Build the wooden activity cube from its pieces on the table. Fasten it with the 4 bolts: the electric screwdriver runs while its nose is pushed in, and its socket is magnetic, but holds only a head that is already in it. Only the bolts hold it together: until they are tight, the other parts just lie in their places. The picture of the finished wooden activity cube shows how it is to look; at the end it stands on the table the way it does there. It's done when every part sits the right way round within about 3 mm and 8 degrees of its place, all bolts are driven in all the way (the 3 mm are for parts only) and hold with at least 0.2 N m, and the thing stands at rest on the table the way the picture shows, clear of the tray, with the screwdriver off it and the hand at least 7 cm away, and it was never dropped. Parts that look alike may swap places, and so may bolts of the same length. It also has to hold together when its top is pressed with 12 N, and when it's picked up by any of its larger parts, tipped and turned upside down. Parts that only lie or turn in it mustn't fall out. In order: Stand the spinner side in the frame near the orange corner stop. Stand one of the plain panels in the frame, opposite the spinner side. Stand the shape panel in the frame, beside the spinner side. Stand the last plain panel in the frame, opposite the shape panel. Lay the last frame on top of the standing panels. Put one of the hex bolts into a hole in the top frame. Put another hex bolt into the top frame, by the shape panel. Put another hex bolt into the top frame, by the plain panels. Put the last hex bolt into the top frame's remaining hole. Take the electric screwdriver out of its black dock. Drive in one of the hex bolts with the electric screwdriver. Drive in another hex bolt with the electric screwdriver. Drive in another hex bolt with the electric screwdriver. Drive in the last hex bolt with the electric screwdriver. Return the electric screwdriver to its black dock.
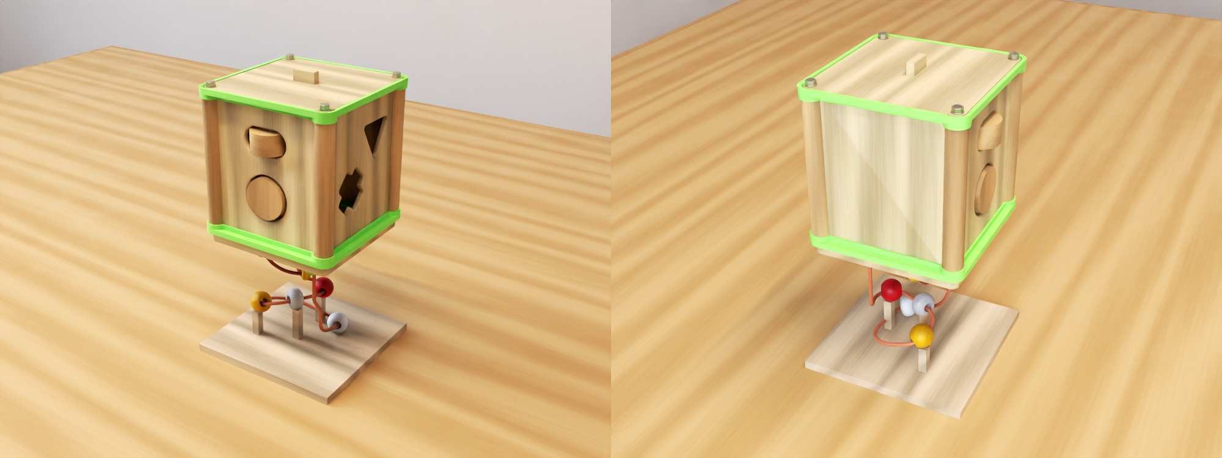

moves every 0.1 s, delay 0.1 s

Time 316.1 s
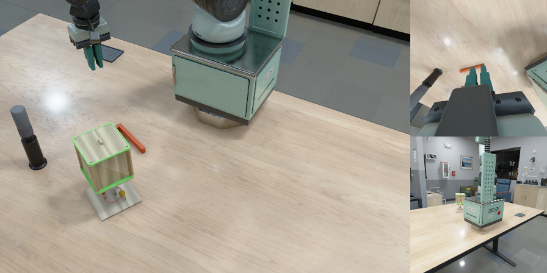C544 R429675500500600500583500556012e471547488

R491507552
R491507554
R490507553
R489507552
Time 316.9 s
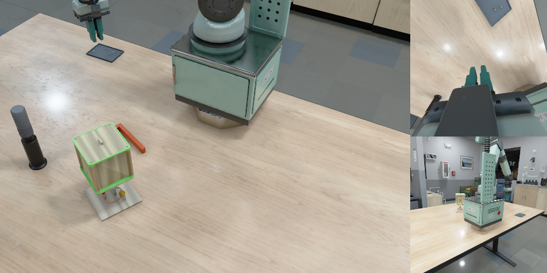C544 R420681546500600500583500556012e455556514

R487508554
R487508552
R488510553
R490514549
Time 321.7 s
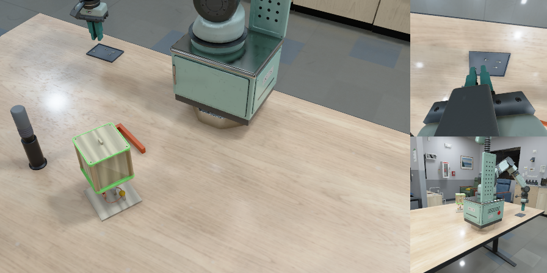C544 R409708588501600502596500471012e433590536

R498507496501536499500
R498507496501536499500
R498507497501535499500
R499507498501532500500
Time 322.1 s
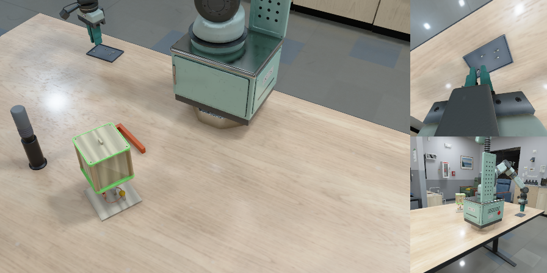C544 R409711586504600502567499426012e429597530

R499506498501527500500
R499507498500520499500
R498509499500511500500
R499508500500504500500
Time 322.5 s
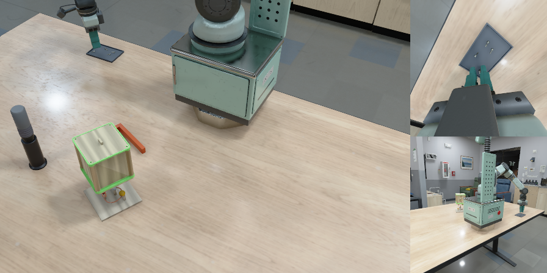C544 R408714585505600501532500405012e427602527

R500505500
R500501500
hold
hold
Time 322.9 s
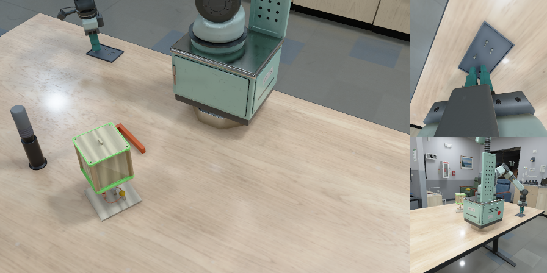C544 R408716585505600501529500404012e427604528

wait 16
R500501500
R501503500
R501505499
R501505499
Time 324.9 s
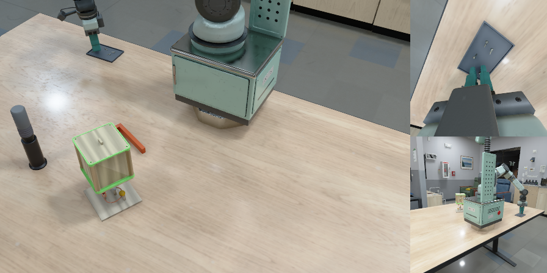C544 R408717585505600501529500404012e427604528

R501504500
R500504500
R500503499
R500502499
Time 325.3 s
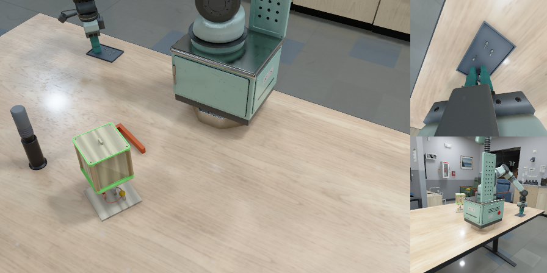C544 R408719585505600501529500404012e427605528

hold
R499501500
R500501500
R501502500
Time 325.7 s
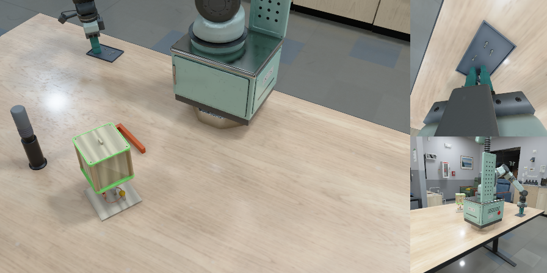C544 R408719585505600501529500404012e426606528

hold
R500500500
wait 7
R500500500500500500488
hold
hold
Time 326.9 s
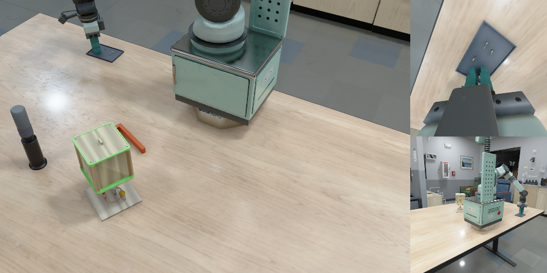C544 R408719585505600501529500404012e426606528

hold
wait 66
R501499499
R501494495
R502488489
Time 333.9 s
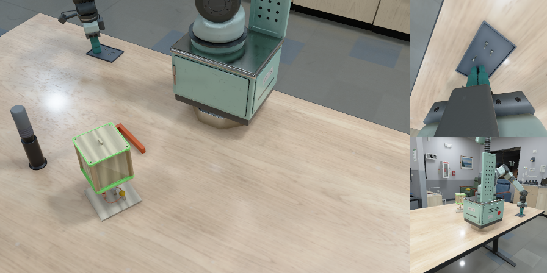C544 R408719585505600501529500404006e426605528

R507486478501499499500
R512488466501497498500
R517488458501494497500
R522487454501490496500
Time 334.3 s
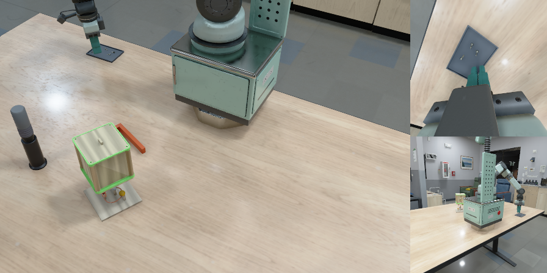C544 R411714575506600502531500405006e427598520

R523486453502488495500
R522486453502486494500
R522486455503485494500
R522486455504485494500
